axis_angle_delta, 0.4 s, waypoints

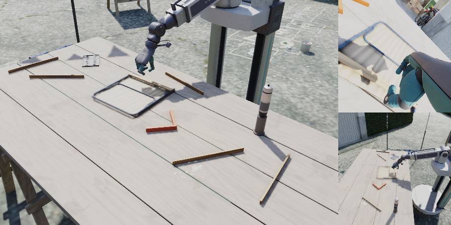R 645 -36 60, -6 -1 -100, 100 5 -6, 14, tips 17 25 104, 17 71 105, 6 36 87, -8 32 78, -18 32 70. Base. Camera 1683 1081 853, -61 -56 -56, -68 73 1

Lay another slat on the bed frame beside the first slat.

position: 0.8 -3.6 3.4; rotation: -0.31 -0.62 -0.72 8.7; gripper: 1.5; thumb: 0.0 0.0 0.0; index: 0.0 0.0 0.0; middle: 0.0 0.0 -0.1; ring: 0.0 0.0 0.0; little: 0.0 0.0 0.0
base: 0.0 0.0 0.0
